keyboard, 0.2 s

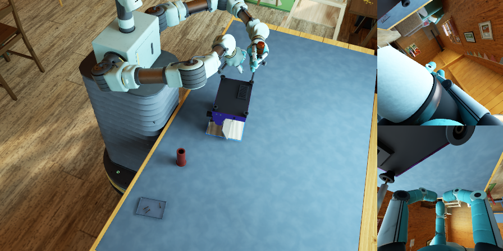R 258 1040 1187, 42 82 39, -29 -29 91, 14, tips 0 -15 133, 13 7 133, -12 8 132. L 297 906 1028, -17 -1 -99, 99 0 -17, 17, tips 0 -21 140, 13 -12 155, -10 -5 152. Base. Camera 2034, 1 79 61, 100 -1 0

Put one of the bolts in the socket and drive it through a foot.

R> x1 L> a1 f2 s1 z14 index -1 -1 0 middle -2 -1 1
